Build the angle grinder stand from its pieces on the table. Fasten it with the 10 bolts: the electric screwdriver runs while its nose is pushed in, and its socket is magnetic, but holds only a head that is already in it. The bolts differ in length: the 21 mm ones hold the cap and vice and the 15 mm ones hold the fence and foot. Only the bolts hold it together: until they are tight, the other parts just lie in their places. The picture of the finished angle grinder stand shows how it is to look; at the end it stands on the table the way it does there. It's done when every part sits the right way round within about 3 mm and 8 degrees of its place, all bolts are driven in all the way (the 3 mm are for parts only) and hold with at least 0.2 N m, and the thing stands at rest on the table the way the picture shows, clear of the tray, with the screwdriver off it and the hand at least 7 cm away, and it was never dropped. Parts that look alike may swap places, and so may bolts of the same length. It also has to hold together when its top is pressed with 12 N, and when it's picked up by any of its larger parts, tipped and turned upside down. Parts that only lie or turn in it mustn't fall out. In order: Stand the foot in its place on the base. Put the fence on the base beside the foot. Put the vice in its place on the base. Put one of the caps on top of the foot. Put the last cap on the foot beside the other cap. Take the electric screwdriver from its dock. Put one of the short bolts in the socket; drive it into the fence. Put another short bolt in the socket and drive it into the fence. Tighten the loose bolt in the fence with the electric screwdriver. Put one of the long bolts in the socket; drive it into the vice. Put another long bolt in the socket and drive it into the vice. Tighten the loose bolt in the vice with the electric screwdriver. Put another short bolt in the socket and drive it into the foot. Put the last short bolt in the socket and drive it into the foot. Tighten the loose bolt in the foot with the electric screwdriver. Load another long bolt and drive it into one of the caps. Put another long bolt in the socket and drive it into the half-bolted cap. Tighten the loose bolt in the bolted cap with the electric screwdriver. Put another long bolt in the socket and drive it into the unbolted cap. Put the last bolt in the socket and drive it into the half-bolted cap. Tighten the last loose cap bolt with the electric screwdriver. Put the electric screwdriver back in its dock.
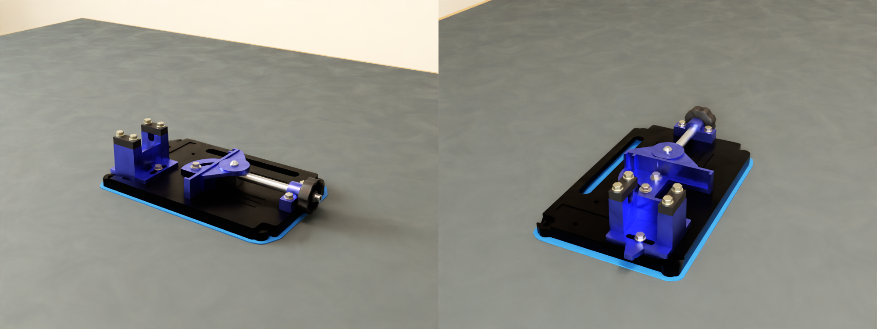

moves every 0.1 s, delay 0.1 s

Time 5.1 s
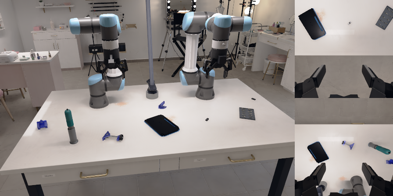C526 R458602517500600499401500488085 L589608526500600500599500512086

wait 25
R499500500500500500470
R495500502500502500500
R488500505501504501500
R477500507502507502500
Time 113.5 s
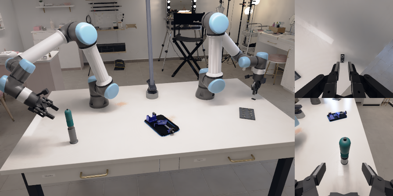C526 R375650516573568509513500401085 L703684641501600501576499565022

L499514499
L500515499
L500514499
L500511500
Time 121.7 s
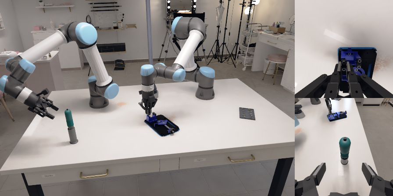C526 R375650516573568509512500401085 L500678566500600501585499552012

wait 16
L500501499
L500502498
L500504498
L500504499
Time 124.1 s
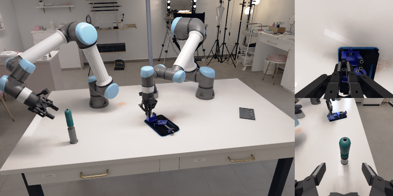C526 R375650516573568509513500401085 L500681565500600501585499552012

hold
L500502500
L500500500
hold
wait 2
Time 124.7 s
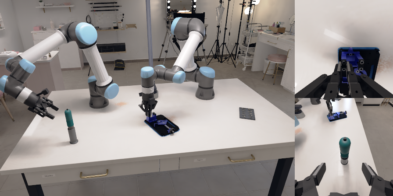C526 R375650516573568509513500401085 L500681565500600501585499552012

hold
hold
L500500500500500500514
L500500500500500500509
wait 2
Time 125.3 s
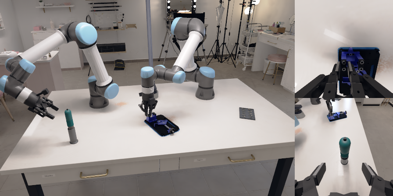C526 R375650516573568509513500401085 L500681565500600501585499552021

hold
L500497499
L500494499
L500488500
L500484501500500500530
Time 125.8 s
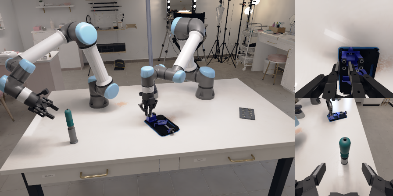C526 R375650516573568509513500401085 L500679565500600501585499552021

L500482500
L500482499
L500487500
L499492501
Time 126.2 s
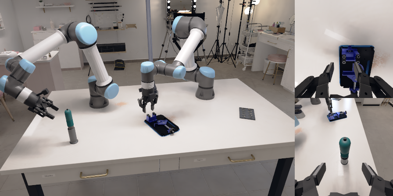C526 R375650516573568509513500401085 L500672565500600500585500552051

L499496501
L500498500
hold
hold
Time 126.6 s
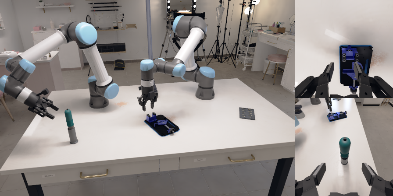C526 R375650516573568509513500401085 L500670565500600501585499552051

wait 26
L501498500
L503496500500499500520
L510494500
L519494500500498500500
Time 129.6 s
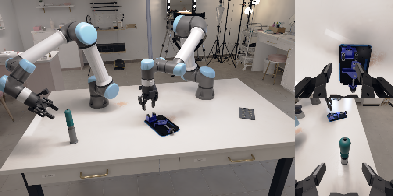C526 R375650516573568509513500401085 L502669565500600500585500553071

L530496501500496500500
L541499502500495500500
L548502503500495499500
L550503502500495499500
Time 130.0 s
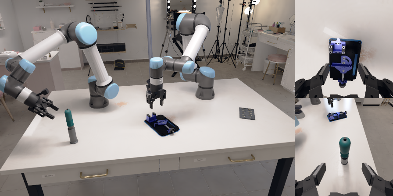C526 R375650516573568509512500401085 L516668566500600500582500558071

L550504503500495499500
L550505504500495499500
L550505504500494499500
L550505503500494499500
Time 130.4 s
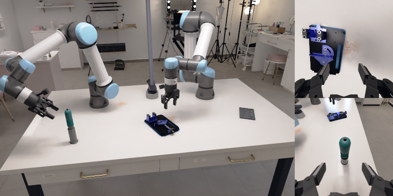C526 R375650516573567509512500401085 L540670569500600500576500565071

L549506503500495499500
L551507503500495499500
L551506502500494499500
L551505502500494499500
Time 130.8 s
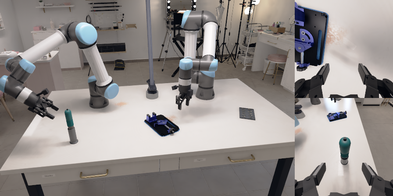C526 R375650516573567509512500401085 L562673571500600500571500571071

L550505503500494499500
L550505503500494499500
L549504503500495499500
L550504503500495499500
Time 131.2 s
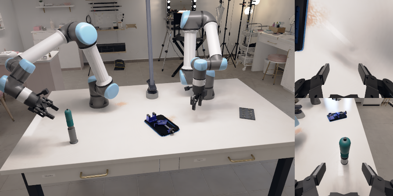C526 R375650516573567509512500401085 L581675573499600500565501576071

L551505502500494499500
L550506502501494499500
L550505502501495498500
L551505502500495498500
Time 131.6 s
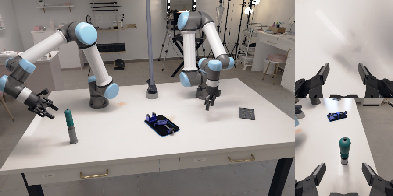C526 R375650516573568509512500401085 L605677575499600500558500582071

L551505503500494499500
L550505504500494499500
L550505503500494499500
L551505502500495499500
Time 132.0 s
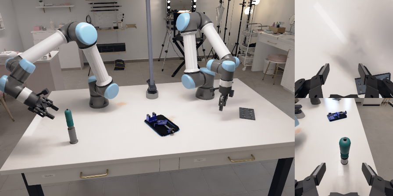C526 R375650516573568509512500401085 L627680578499600500551501586071

L552505502500495498500
L551504502500494498500
L552504503500494499500
L553505504501494499500
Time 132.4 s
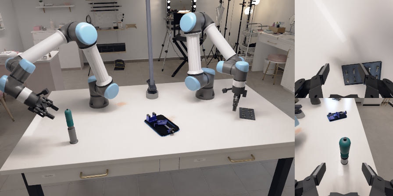C526 R375650516573568509512500401085 L646681580499600500544501590071

L551505504501495499500
L550505503500495499500
L547504502500495499500
L541504502500495499500
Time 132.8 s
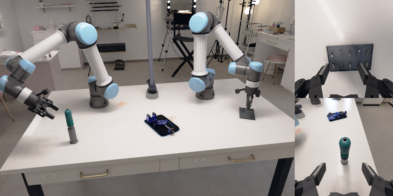C526 R375650516573568509512500401085 L670684582499600500536500593071

L530503501
L520502500500498499500
L511501500
hold
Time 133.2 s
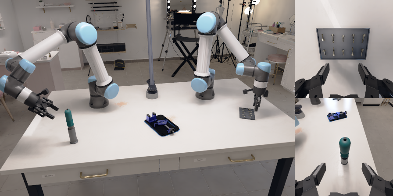C526 R375650516573568509513500401085 L679685583499600500532500595071

hold
hold
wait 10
R500500500500500500473
R502502500
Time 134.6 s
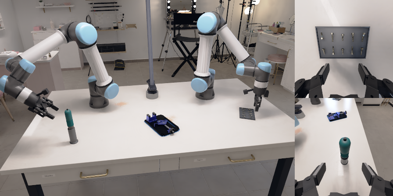C526 R375650516573568509513500401085 L680685583500600500532500595071

R506505500
R511509500
R516513500
R518515500
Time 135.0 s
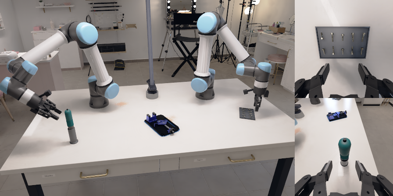C526 R379652516573567510513500401058 L680685583500600500532500595071

R518515500
R516514500
R514513501499501501500
R512512502
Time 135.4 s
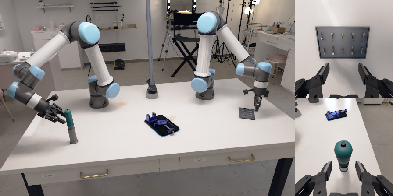C526 R387660517573568509512500401058 L680685583500600500532500595071

R512511502
R510508501
R506505500500500500500
hold
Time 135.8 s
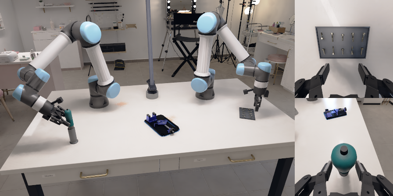C526 R391663518573568509512500401058 L680685583500600500532500595071

hold
R500500500500500500460
R500500500500500500460
R500500500500500500460
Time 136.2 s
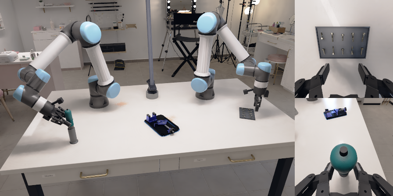C526 R391664518573568509512500401035 L680685583500600500532500595071

R500500500500500500490
R500500500500500500490
R500500500500500500490
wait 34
L500500500500500500460
L497501501500500500460
L493503502500500500460
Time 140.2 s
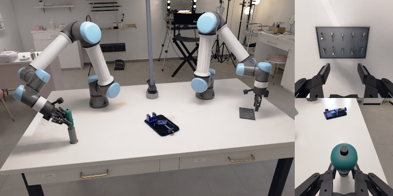C526 R391664518573568509512500401035 L680685583500600500532500595054

L487506503500501500471
L481508505
L478509507500501500500
L479508508500501500500
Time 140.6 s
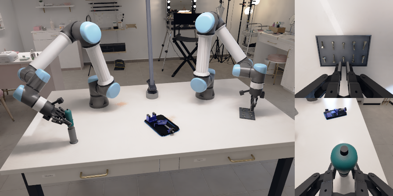C526 R391664518573568509512500401035 L672688585500600500534500594010

L484506506
L489503503500501500500
hold
L499500500
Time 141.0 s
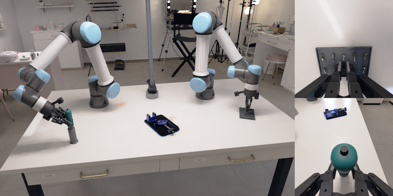C526 R391664518573568509512500401035 L667690587500600500535500594010

hold
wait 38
L499501500
L499502501500499500500
L498502501
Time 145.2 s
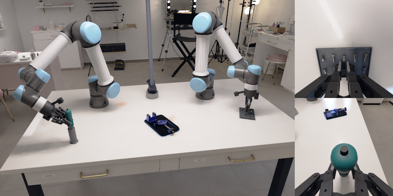C526 R391664518573568509512500401035 L666690587500600500534500594010

L497503502500498500500
L497504502500498500500
L498504502
L499504501500499500500
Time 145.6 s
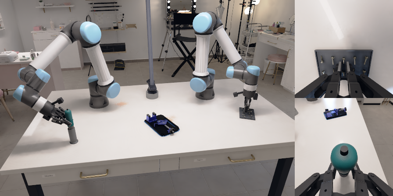C526 R391664518573568509512500401035 L665691587500600500532500595010

L500504500
L500504500
L500504500
L501504500
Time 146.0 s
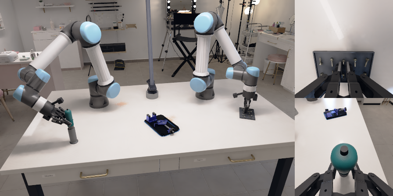C526 R391664518573568509512500401035 L665693588500600500532500595010

hold
L500500500500500500495
L500500500500500500495
hold
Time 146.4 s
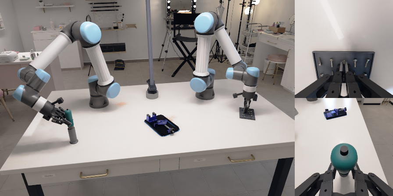C526 R391664518573568509512500401035 L665693588500600500532500595003

hold
hold
hold
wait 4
R500497500 L500498500
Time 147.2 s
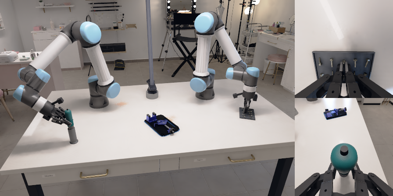C526 R391664518573568509512500401035 L665694588500600500532500595003

R500493500 L500494500
R501485500 L497489499500500501500
R500477500 L492485497501500503500
R499470499 L482484494503500506500
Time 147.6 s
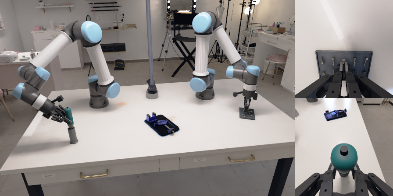C526 R391658518573568509512500401035 L664689587498600500532500595003

R500467499 L472486489505501509500
R501466500 L463490485505501513500
R500466500 L456494483506501515500
R505469500 L454496482507501516500
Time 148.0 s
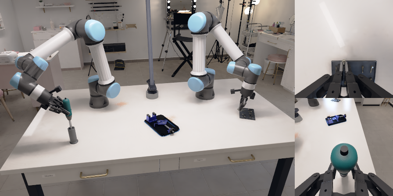C526 R391643518573568509512500401035 L649685581482598507533499594003

R513473501500499499500 L453496481507500517500
R524480503500497499500 L453495481507500517500
R534487505500497499500 L452494481507501518500
R544492506500497500500 L451494481507501518500
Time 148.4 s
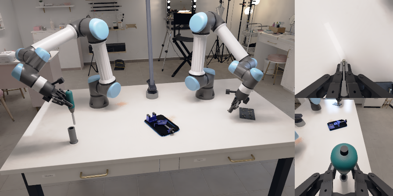C526 R399635519573568511515500401035 L631683573462591516534498594003

R548496505500496500500 L453494481506500517500
R551497505500495499500 L452494480506500518500
R550498506500496499500 L453494481507500518500
R550498505500497500500 L453495482507500517500
